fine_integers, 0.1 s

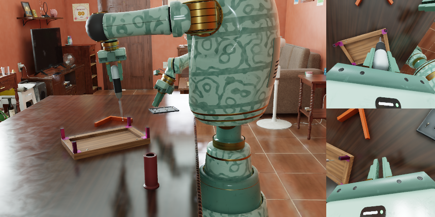R 395 -203 89, 43 18 -88, -8 -97 -24, 12. L 474 29 253, -7 -8 -99, -91 -40 9, 32. Base. Camera -227 1250 483, 36 -90 -26, -93 -37 -3
39538,-20328,8862,-28452,1981,-6288,1178,47386,2879,25300,25447,-16615,-244,3199,0,0,0

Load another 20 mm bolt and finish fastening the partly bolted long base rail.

40006,-25289,8179,-28970,4973,-4747,1478,47853,1247,24757,25330,-17841,44,2197,3,-10,-5
